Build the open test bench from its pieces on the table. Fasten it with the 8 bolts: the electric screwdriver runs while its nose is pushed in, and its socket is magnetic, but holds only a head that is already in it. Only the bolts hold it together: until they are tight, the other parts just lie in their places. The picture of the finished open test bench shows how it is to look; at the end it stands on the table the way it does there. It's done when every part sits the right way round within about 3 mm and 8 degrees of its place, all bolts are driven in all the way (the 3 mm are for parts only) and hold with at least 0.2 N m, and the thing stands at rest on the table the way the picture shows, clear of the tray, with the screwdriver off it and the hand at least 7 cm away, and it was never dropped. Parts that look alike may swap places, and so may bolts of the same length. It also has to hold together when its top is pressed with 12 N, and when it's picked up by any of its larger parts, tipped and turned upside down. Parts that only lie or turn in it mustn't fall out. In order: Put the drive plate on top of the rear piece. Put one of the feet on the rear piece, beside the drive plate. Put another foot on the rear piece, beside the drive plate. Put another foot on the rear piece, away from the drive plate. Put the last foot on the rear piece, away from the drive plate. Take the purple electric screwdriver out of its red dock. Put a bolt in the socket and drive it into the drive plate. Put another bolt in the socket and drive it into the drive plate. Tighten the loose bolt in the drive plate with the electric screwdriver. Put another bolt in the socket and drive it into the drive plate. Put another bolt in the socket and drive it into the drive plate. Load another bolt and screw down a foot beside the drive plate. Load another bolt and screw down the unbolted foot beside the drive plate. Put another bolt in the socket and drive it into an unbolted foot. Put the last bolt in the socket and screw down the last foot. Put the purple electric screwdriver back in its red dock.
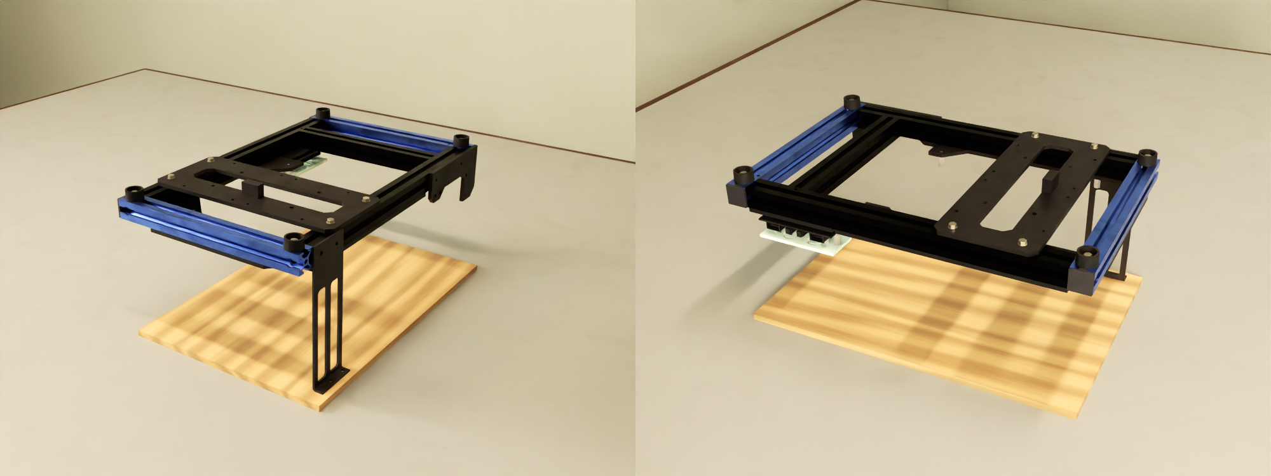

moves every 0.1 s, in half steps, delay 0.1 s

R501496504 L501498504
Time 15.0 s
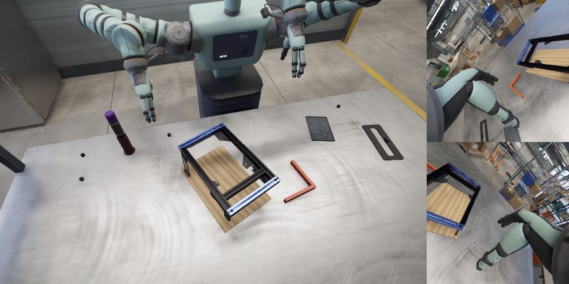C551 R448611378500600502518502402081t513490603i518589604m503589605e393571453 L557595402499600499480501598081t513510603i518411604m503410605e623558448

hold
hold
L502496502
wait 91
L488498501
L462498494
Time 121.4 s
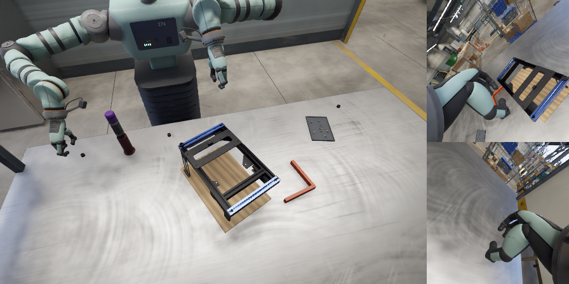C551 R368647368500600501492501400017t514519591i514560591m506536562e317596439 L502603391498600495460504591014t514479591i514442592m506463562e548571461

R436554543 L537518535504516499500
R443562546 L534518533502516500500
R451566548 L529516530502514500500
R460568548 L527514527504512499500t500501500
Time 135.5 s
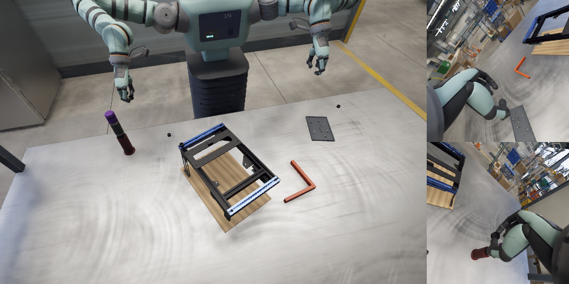C551 R423621403500600501492501400006t515525591i515550591m506536558e377567481 L585610416499600498480502598016t514481591i514441592m506463562e629577494

B500537500
B500527500
B500517500
Rt499502500 B500507500
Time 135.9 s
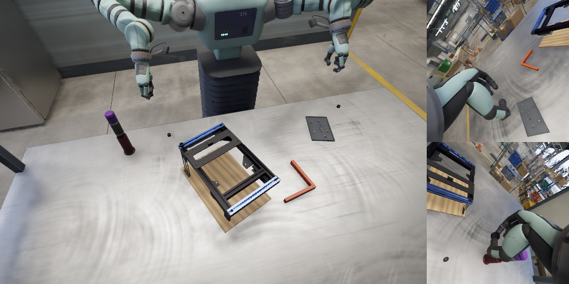C551 R440621406499600501492501400006t515525591i515550591m506536558e393567484 L602610420498600498480502598016t514481591i514441592m506463562e646577497

hold
hold
hold
Rt501502499
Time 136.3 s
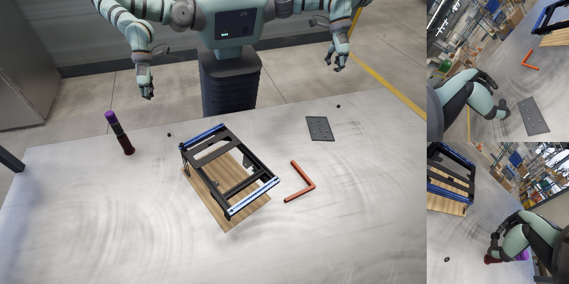C551 R440622406500600501492501400006t514525591i515550591m506536558e395567484 L602610420499600498480502598016t514481591i514441592m506463562e648577497

hold
hold
hold
hold
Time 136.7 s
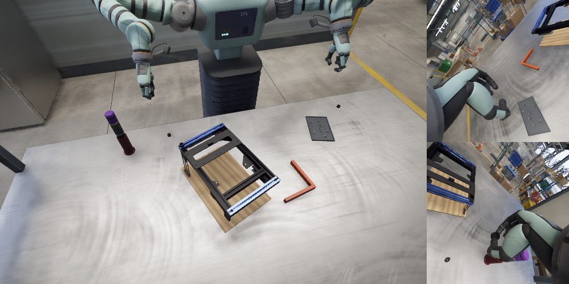C551 R441621406500600501492501400006t515525591i515550591m506536558e395567484 L603610420499600498480502598016t514481591i514441592m506463562e648577497

hold
hold
hold
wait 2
R504500501
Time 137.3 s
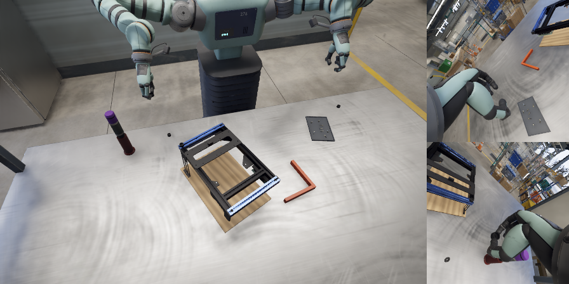C551 R440621406500600501492501400006t515525591i515550591m506536558e395567484 L602610420499600498480502598016t514481591i514441592m506463562e648577497

R516504500
R532510497
R552516493
R567522489
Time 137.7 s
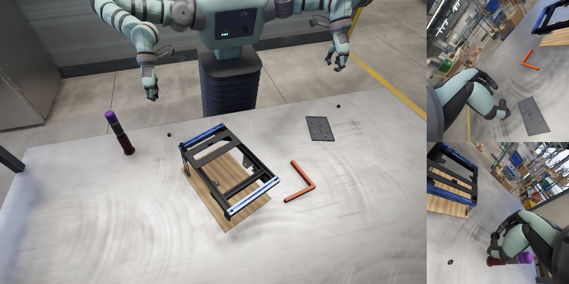C551 R444623405500600501492501400006t515525591i515550591m506536558e395571481 L602610420499600498480502598016t514481591i514441592m506463562e648577497

R577528487
R583528487
R583528487
R581528488
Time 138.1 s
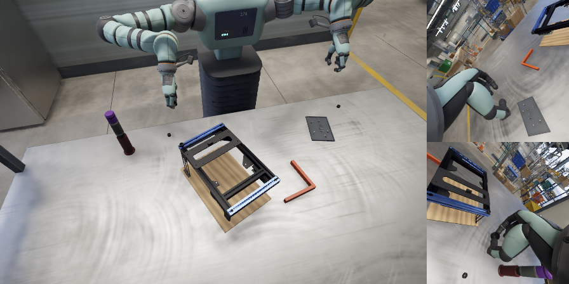C551 R462630402500600502491501400006t515525591i515550591m506536558e399588464 L602610420499600498480502598016t514481591i514441592m506463562e647577497

R584528489
R582530492
R580530490
R579528488
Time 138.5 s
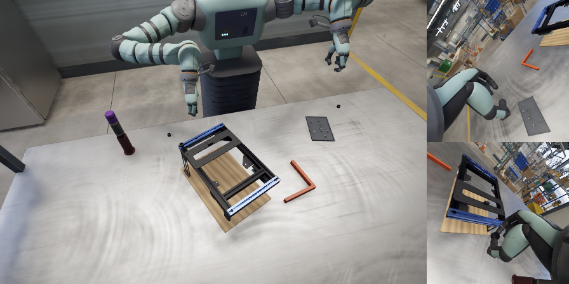C551 R481637399500600502491501400006t515525591i515550591m506536558e411599449 L602610420499600498480502598016t514481591i514441592m506463562e648577497

R574526490
R560522493
R542514497
R524506499
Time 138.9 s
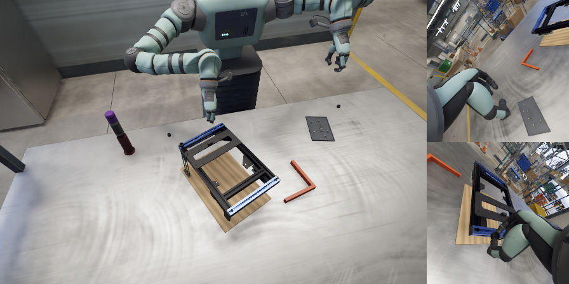C551 R496643396499600502491502400006t515525591i515550591m506536558e425606440 L603610420499600498480502598016t514481591i514441592m506463562e648577497

R508500500
R500498502
hold
hold
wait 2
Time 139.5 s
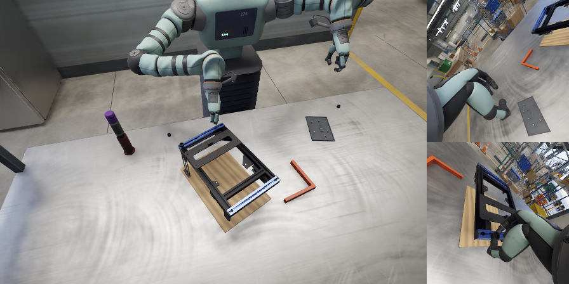C551 R498644396500600501492501400006t515525591i515550591m506536558e428608438 L602610420499600498480502598016t514481591i514441592m506463562e648577497

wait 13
R502500502
R504502501
R508508500
R512512499
R512514497
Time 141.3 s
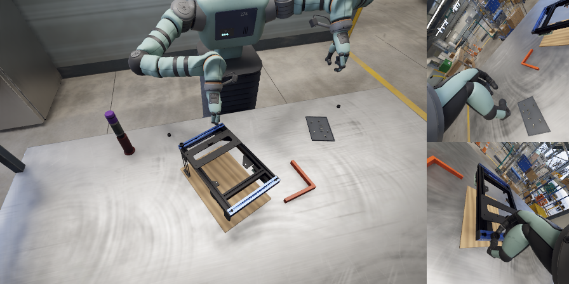C551 R499645395500600501492501400006t515525591i515550591m506536558e429608438 L602610420499600498480502598016t514481591i514441592m506463562e648577497

R510512498
R506508501
R502506502
R500506502
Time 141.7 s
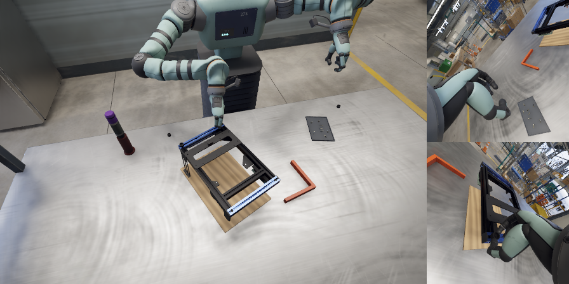C551 R501649395500600501492501400006t515525591i515550591m506536558e431611437 L602610420499600498480502598016t514481591i514441592m506463562e648577497

hold
R498500502
hold
hold
